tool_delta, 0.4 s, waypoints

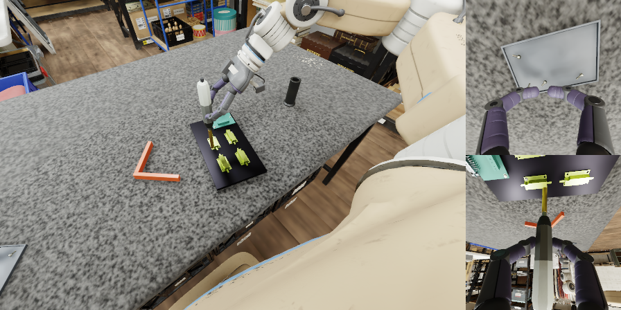R -63 330 401, -64 74 -20, 27 -3 -96, 20, tips 0 -18 145, 0 19 146. L -556 473 61, 1 100 0, -14 0 -99, 12, tips 0 14 130, 0 -14 131. Base. Head -37 52. Camera 496, 0 79 61, 100 0 0

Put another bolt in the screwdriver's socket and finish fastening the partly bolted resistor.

R502500503500500500485t500532483i500454469 L500500500500500500499t500499501i500500500 B500500500
